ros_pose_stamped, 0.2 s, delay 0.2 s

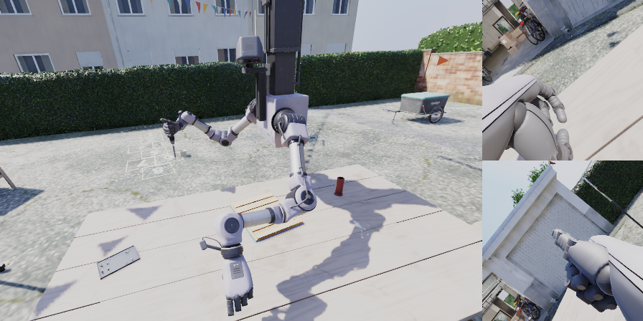R 568 -181 406, -30 95 3, 95 30 6, 0, tips 65 95 80, 21 35 64, 5 32 59, -11 30 56, -27 40 69. L 435 688 104, 0 0 -100, -7 -100 0, 1, tips 15 -35 108, 22 -58 109, 5 -43 74, -11 -40 66, -27 -38 60. Base. Camera 487 1091 734, -21 -89 -41, -97 25 -5
right_pose: {position: {x: 0.5678, y: -0.1806, z: 0.4057}, orientation: {x: -0.397, y: -0.573, z: -0.441, w: 0.566}}
right_gripper: {position: 0.0000}
right_thumb: {thumb_x: 0.0654, thumb_y: 0.0952, thumb_z: 0.0799}
right_index: {index_x: 0.0210, index_y: 0.0346, index_z: 0.0638}
right_middle: {middle_x: 0.0050, middle_y: 0.0316, middle_z: 0.0586}
right_ring: {ring_x: -0.0106, ring_y: 0.0298, ring_z: 0.0564}
right_little: {little_x: -0.0274, little_y: 0.0404, little_z: 0.0692}
left_pose: {position: {x: 0.4353, y: 0.6882, z: 0.1044}, orientation: {x: 0.999, y: -0.034, z: 0.000, w: 0.001}}
left_gripper: {position: 0.0008}
left_thumb: {thumb_x: 0.0153, thumb_y: -0.0350, thumb_z: 0.1082}
left_index: {index_x: 0.0219, index_y: -0.0582, index_z: 0.1092}
left_middle: {middle_x: 0.0050, middle_y: -0.0435, middle_z: 0.0739}
left_ring: {ring_x: -0.0113, ring_y: -0.0402, ring_z: 0.0660}
left_little: {little_x: -0.0270, little_y: -0.0375, little_z: 0.0597}
base: {forward: 0.0000, left: 0.0000, turn_left: 0.000}

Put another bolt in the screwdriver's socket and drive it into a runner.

right_pose: {position: {x: 0.5684, y: -0.1805, z: 0.4063}, orientation: {x: -0.397, y: -0.575, z: -0.440, w: 0.565}}
right_thumb: {thumb_x: 0.0644, thumb_y: 0.0958, thumb_z: 0.0799}
right_index: {index_x: 0.0210, index_y: 0.0371, index_z: 0.0610}
right_middle: {middle_x: 0.0050, middle_y: 0.0357, middle_z: 0.0564}
right_ring: {ring_x: -0.0106, ring_y: 0.0311, ring_z: 0.0540}
right_little: {little_x: -0.0275, little_y: 0.0408, little_z: 0.0683}
left_pose: {position: {x: 0.4361, y: 0.6881, z: 0.1047}, orientation: {x: 0.999, y: -0.034, z: 0.001, w: 0.001}}
left_gripper: {position: 0.0010}
left_thumb: {thumb_x: 0.0152, thumb_y: -0.0348, thumb_z: 0.1083}
left_index: {index_x: 0.0217, index_y: -0.0583, index_z: 0.1093}
left_middle: {middle_x: 0.0050, middle_y: -0.0435, middle_z: 0.0741}
left_ring: {ring_x: -0.0114, ring_y: -0.0402, ring_z: 0.0661}
left_little: {little_x: -0.0271, little_y: -0.0375, little_z: 0.0598}
base: {forward: 0.0181, left: 0.0457, turn_left: -0.212}
